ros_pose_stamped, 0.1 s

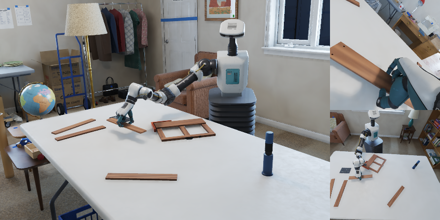R 555 -625 56, 0 0 -100, 81 -58 0, 25, tips 16 20 107, 17 74 107, 6 45 63, -10 43 56, -22 42 51. Base. Camera 2285 -108 692, -94 -16 -29, -15 99 -4
pose: {position: {x: 0.5552, y: -0.6248, z: 0.0561}, orientation: {x: 0.889, y: 0.458, z: -0.002, w: 0.001}}
gripper: {position: 0.0250}
thumb: {thumb_x: 0.0163, thumb_y: 0.0196, thumb_z: 0.1067}
index: {index_x: 0.0169, index_y: 0.0743, index_z: 0.1072}
middle: {middle_x: 0.0065, middle_y: 0.0450, middle_z: 0.0630}
ring: {ring_x: -0.0105, ring_y: 0.0425, ring_z: 0.0560}
little: {little_x: -0.0218, little_y: 0.0417, little_z: 0.0510}
base: {forward: 0.0000, left: 0.0000, turn_left: 0.000}

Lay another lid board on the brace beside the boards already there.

pose: {position: {x: 0.5544, y: -0.6257, z: 0.0560}, orientation: {x: 0.889, y: 0.458, z: -0.002, w: 0.001}}
gripper: {position: 0.0101}
thumb: {thumb_x: 0.0170, thumb_y: 0.0302, thumb_z: 0.1035}
index: {index_x: 0.0184, index_y: 0.0632, index_z: 0.1040}
ring: {ring_x: -0.0107, ring_y: 0.0429, ring_z: 0.0558}
little: {little_x: -0.0213, little_y: 0.0417, little_z: 0.0510}
base: {forward: 0.0041, left: 0.0057, turn_left: -0.003}
